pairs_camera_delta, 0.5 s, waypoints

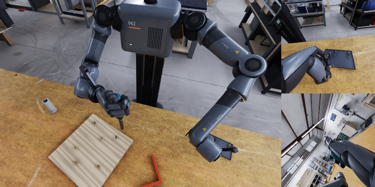R -22 11 428, 98 -17 -11, 5 72 -69, 0, tips 69 94 79, 25 47 86, 6 43 82, -13 38 76. L 371 292 719, 44 73 52, -4 60 -80, 0, tips 17 -39 107, 24 -53 109, 6 -44 69, -13 -41 61. Base. Camera 1542, 2 -65 -76

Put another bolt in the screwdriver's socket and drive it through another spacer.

R: position x=+0 y=-1 z=+0 rotation rx=-0.1 ry=-0.2 rz=+0.2 thumb thumb_x=-3 thumb_y=+2 thumb_z=+1 index index_x=+0 index_y=-1 index_z=-5 middle middle_x=+0 middle_y=+1 middle_z=-5 ring ring_x=+0 ring_y=+1 ring_z=-5 | L: position x=-25 y=+1 z=-15 rotation rx=-6.3 ry=+18.2 rz=+8.0 thumb thumb_x=+1 thumb_y=-3 thumb_z=-1 index index_x=+0 index_y=+5 index_z=-3 middle middle_x=+0 middle_y=+0 middle_z=+0 ring ring_x=+0 ring_y=+0 ring_z=+1
